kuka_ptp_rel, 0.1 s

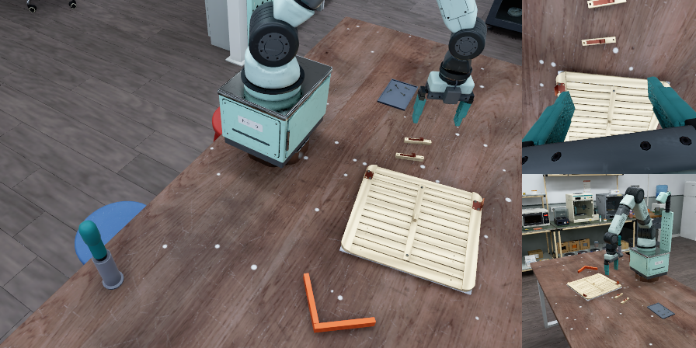R joints -32 32 -14 116 13 33 73, 398 126 194, 0 0 -100, 89 45 -1, 94. Camera 485 -836 903, -37 57 -73, 84 54 0

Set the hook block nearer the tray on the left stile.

PTP_REL {A1 -2.13, A2 1.97, A3 0.47, A4 -0.99, A5 0.89, A6 -0.77, A7 2.29}
